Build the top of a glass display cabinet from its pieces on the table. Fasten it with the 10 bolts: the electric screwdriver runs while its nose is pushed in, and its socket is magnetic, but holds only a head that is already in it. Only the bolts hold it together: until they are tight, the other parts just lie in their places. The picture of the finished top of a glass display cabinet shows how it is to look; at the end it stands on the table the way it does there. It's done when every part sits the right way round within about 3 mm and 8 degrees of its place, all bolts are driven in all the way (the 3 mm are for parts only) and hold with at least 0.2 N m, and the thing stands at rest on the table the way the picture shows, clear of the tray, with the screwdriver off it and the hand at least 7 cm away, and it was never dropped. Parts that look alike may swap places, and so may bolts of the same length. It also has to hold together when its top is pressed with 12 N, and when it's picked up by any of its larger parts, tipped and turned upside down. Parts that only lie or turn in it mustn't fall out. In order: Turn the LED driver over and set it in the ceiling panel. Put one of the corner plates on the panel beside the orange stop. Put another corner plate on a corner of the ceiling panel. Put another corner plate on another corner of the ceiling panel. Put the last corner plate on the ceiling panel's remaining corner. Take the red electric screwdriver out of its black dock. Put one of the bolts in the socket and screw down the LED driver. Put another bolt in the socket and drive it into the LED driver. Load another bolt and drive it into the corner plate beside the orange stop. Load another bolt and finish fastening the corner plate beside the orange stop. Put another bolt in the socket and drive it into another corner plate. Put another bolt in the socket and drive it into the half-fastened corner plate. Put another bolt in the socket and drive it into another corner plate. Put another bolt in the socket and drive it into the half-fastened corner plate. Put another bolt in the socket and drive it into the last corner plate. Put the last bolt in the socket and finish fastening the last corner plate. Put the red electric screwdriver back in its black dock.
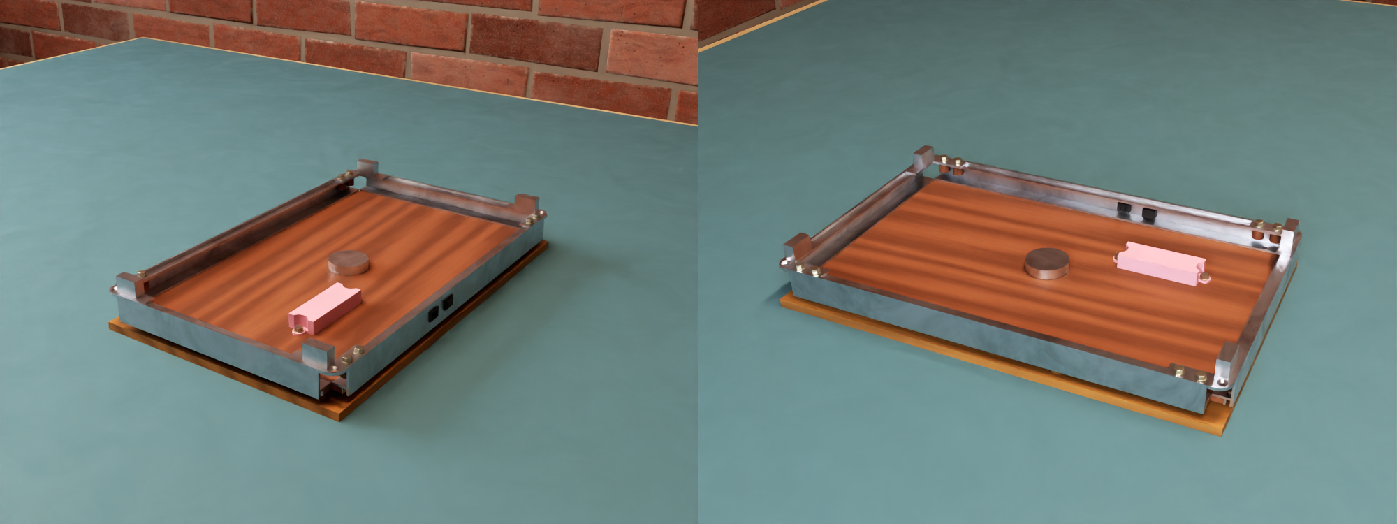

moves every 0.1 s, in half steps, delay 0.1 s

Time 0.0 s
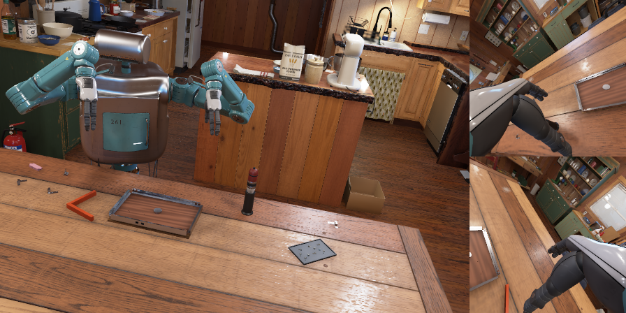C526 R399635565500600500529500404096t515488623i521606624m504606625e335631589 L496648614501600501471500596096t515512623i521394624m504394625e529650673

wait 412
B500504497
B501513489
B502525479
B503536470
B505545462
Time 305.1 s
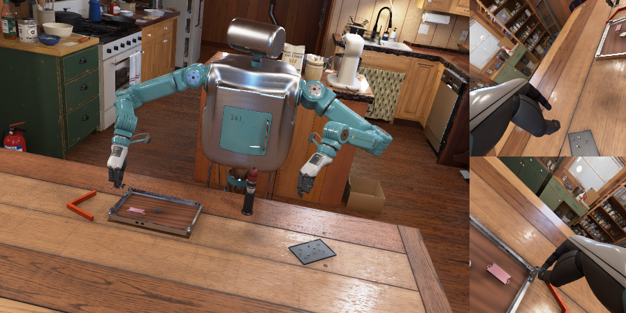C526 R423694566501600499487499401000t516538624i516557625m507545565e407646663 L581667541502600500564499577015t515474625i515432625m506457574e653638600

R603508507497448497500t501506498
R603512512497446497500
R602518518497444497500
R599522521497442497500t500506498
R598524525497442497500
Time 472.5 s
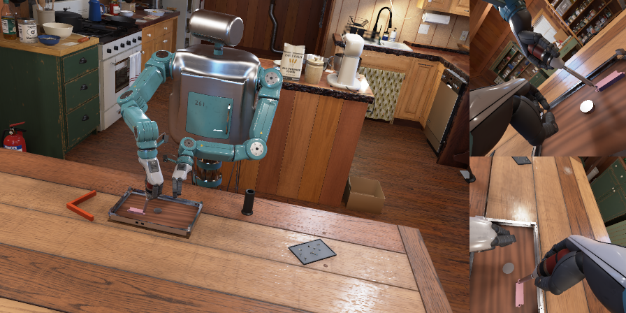C526 R451692557476592531553539425026t516525624i523566625m506565624e419639624 L472710576501591458500542591002t518466606i518440608m506457574e544678635

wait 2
R499504499500502497500
R496508498502502496500
R497508500
R500506500
R501504501
R500502503t502531489
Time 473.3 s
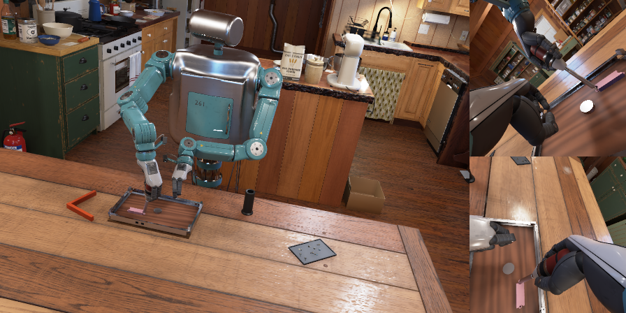C526 R451694556478592532553539425026t516525624i523566625m506565624e420639625 L472710576501591458500542591002t518466606i518440608m506457574e544678635

R499500501
R500500500
R501500499
hold
R500502500
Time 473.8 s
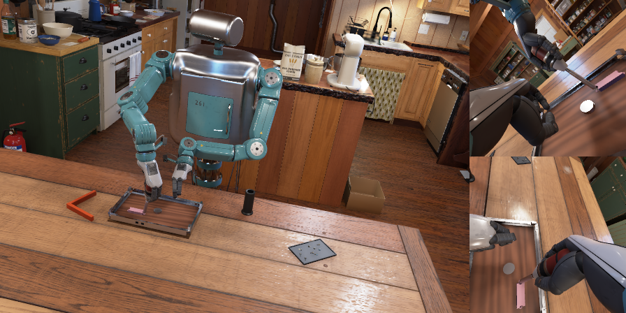C526 R451695557478592532553539425026t515525624i523566625m506565624e420640625 L472710576501591458500542591002t518466606i518440608m506457574e544678635

R501502499
hold
R501498499
hold
R500498500499500499500
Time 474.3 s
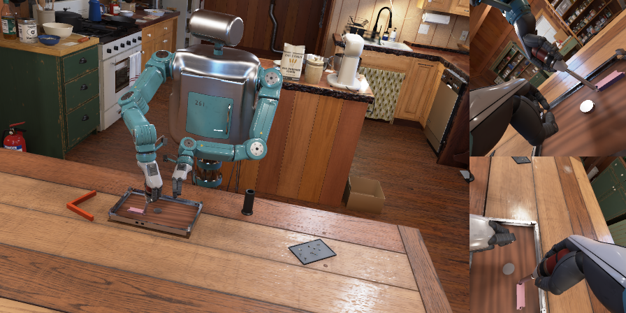C526 R451695556478592532553539425026t515525624i523566625m506565624e420640624 L472710576501591458500542591002t518466606i518440608m506457574e544678635

R496496504493500495500
R489494512486500491500
R483492523479500486500
R480492529475500482500
R477492531474500480500
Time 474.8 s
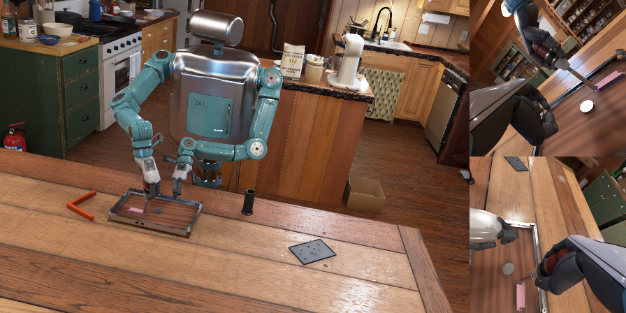C526 R449694559485596522556526421025t515525624i523566625m506565624e411644629 L472710576501591458500542591002t518466606i518440608m506457574e544678635

R480492532475500482500e426526559
R485494525481500485500
R489496518488500489500
R492498510493500495500
hold
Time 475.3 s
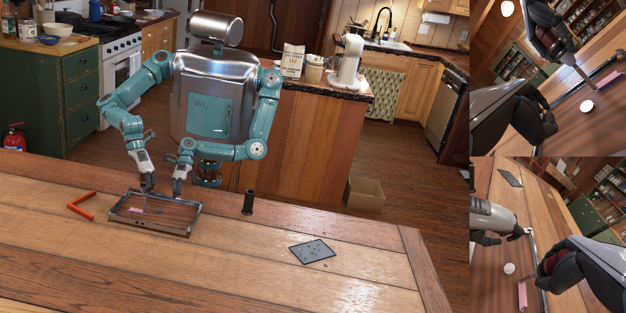C526 R445693565498600504558505419025t515525624i523566625m506565624e394651644 L472710576501591458500542591002t518466606i518440608m506457574e544678635

hold
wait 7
R500500500
R500502500
R500504500
R501504501
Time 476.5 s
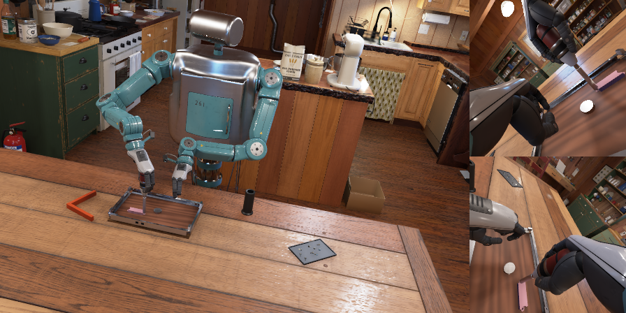C526 R445694565498600504558505419025t515525624i523566625m506565624e394651644 L472710576501591458500542591002t518466606i518440608m506457574e544678635

R501506501
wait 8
R499506501
R499510501
R499512501t503531489
R500514503
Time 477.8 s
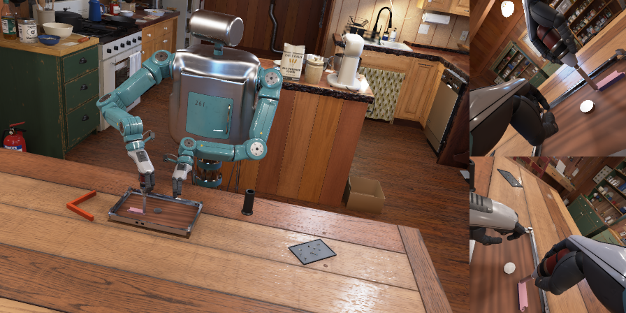C526 R445694565498600504558504419025t515525624i523566625m506565624e394651644 L472710576501591458500542591002t518466606i518440608m506457574e544678635

R500514503
R500514503
hold
R499514501
hold
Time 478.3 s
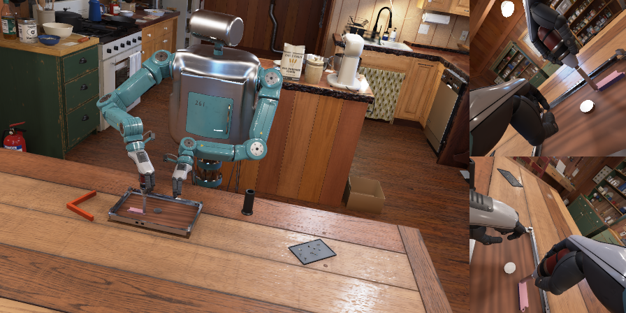C526 R445695565498600504558504419025t515525624i523566625m506565624e394652644 L472710576501591458500542591002t518466606i518440608m506457574e544678635

Rm500487494
hold
hold
hold
hold
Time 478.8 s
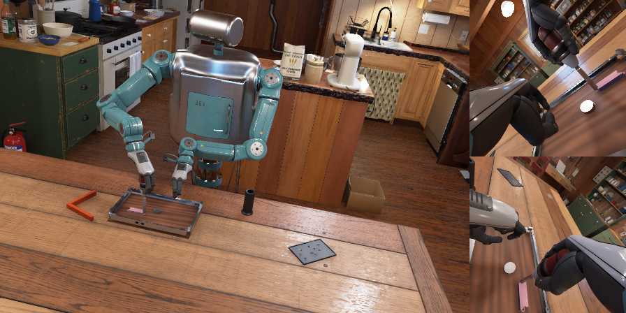C526 R445695565498600504558504419025t515525624i523566625m506565624e394652644 L472710576501591458500542591002t518466606i518440608m506457574e544678635

R499514501
hold
hold
hold
hold
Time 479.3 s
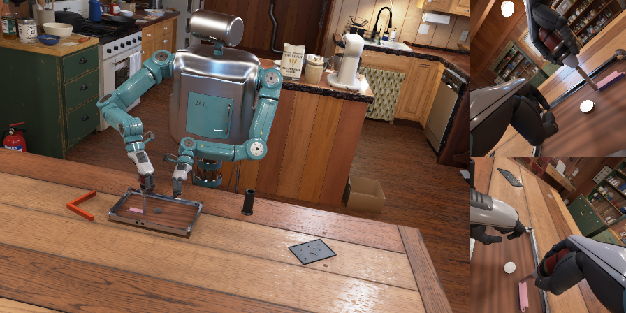C526 R445695565498600504558504419025t515525624i523566625m506565624e394652644 L472710576501591458500542591002t518466606i518440608m506457574e544678635

R500514503
hold
R499514501t504531489
R499514501
hold
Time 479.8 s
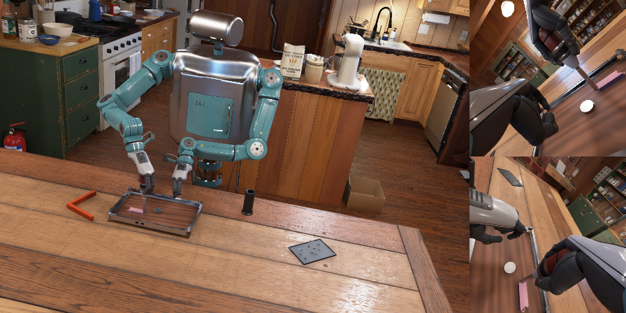C526 R445695565498600504558504419025t515525624i523566625m506565624e394652644 L472710576501591458500542591002t518466606i518440608m506457574e544678635

hold
hold
hold
hold
hold
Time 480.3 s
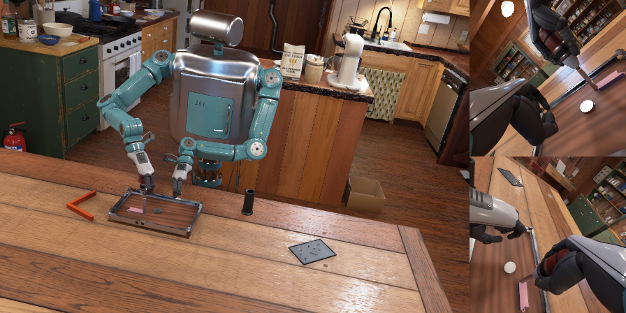C526 R445696565498600504558504419025t515525624i523566625m506565624e394652644 L472710576501591458500542591002t518466606i518440608m506457574e544678635

hold
hold
hold
hold
Rt512531489i498489496
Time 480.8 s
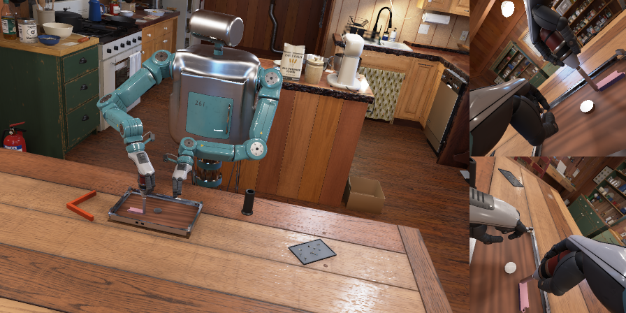C526 R445696565498600504559504419025t507525624i523564624m507566624e394652644 L472710576501591458500542591002t518466606i518440608m506457574e544678635

Rt514532489
Rt508532488i498488496
R499510501501500499500
hold
R500512503t505528491i499488496m499488495
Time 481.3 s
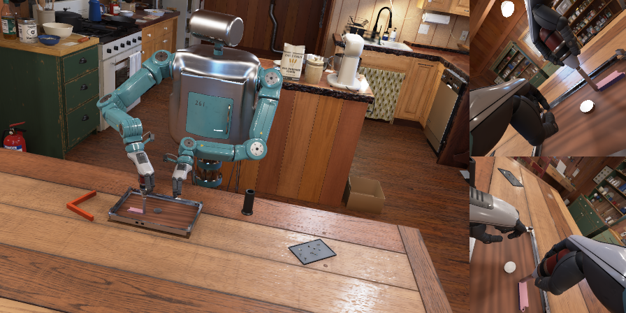C526 R445696565498600504558504419025t515525624i523566625m507565623e394652644 L472710576501591458500542591002t518466606i518440608m506457574e544678635

Rt502513497i499494499m500495498
Rt500499500i500501500m501500500
Rt500499500m500501500
Rt500499500i500502500m500502500
Rt501499500i500502500m500502500
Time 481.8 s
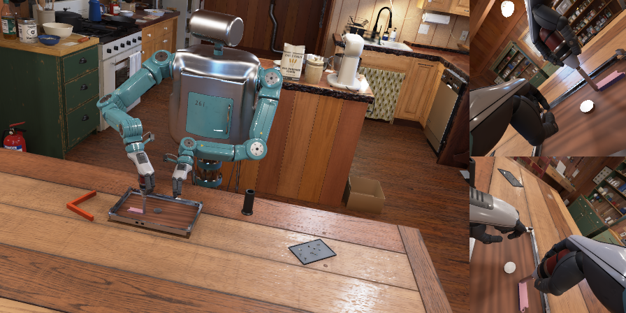C526 R445696565498600503558504419031t514521624i523568625m506567624e394652644 L472710576501591458500542591002t518466606i518440608m506457574e544678635

Rt501498500i500504500m500504500
Rt501498500i500502500
R497512503t501498499m500501500
R497512503501500501500i500499500
R496512501500500503500t500499500
Rt500500501i500501501m500501501
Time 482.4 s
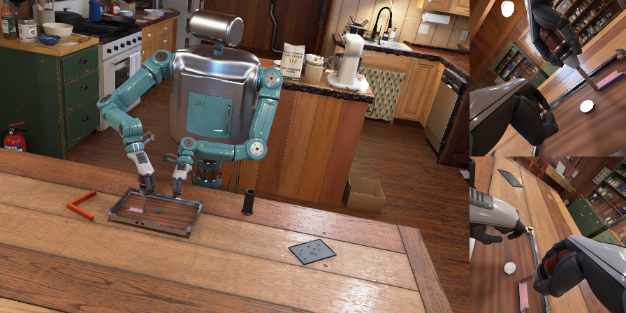C526 R445696565498600503558503419035t516519624i523570625m507569624e394652644 L472710576501591458500542591002t518466606i518440608m506457574e544678635

Rt500501500m500502501
R497512506503500503500t500501500i501501500m500501501
Rt500507500i501495500m500495501
R497512503501500501500t499512501m500490501
Rt499512500i500495500m500495500
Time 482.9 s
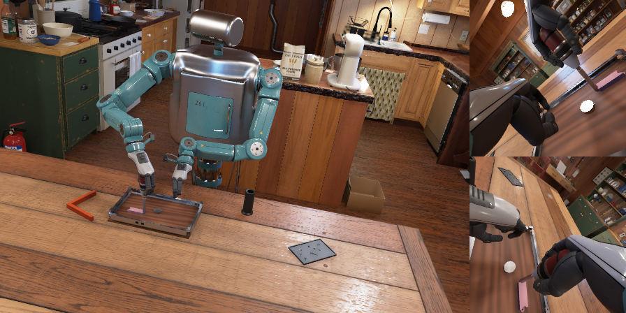C526 R445696565497600503558504419034t516521624i524570625m507570625e394652644 L472710576501591458500542591002t518466606i518440608m506457574e544678635

Rt500498500i500494500m500499500
Rt501511497i499495499m499494498
Rt502524493i498490497m499488495
Rt503536486i497485494m499483492
Rt503536486i498484494
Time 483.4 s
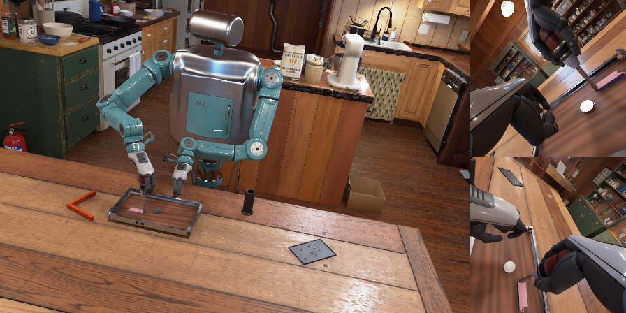C526 R445696565497600502559504419026t515524625i524565626m506564625e394652644 L472710576501591458500542591002t518466606i518440608m506457574e544678635

hold
hold
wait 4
R499510501
R500506500
R500504497
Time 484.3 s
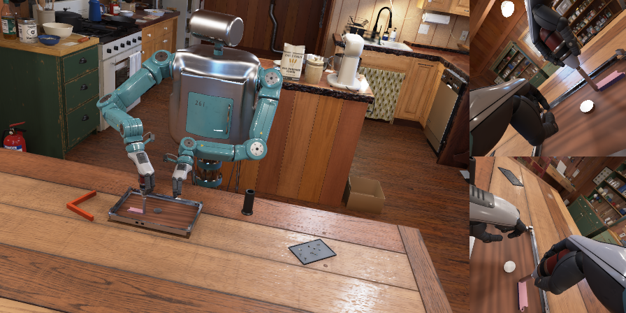C526 R445696565497600503558504419025t515524625i525565625m506564625e394652644 L472710576501591458500542591002t518466606i518440608m506457574e544678635

R503502497504500502500
R506502492508500506500
R511504485515500511500
R515506478521500514500
R517508474522500515500
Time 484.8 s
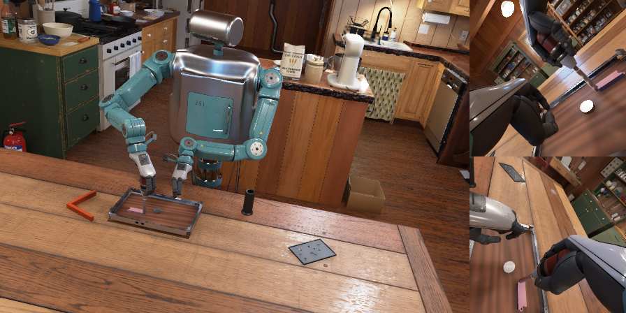C526 R446695563492599511558513420025t515524625i525565625m506564625e398650640 L472710576501591458500542591002t518466606i518440608m506457574e544678635

R518508475522500515500
R517510477519500515500
R515510478518500514500
R514510479516500512500
R512508484512500511500
